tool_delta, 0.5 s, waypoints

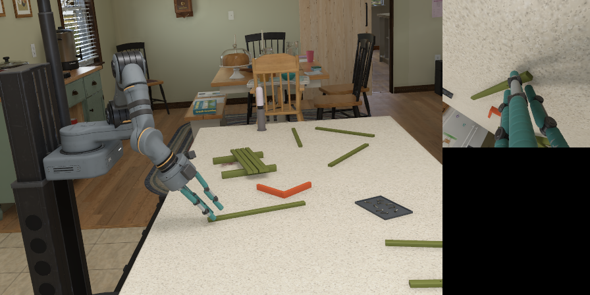R -75 600 1449, 56 82 13, -80 57 -18, 30. Base. Camera 631, -2 27 96, 100 8 0

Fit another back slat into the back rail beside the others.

R499471475491499476516 B500501500
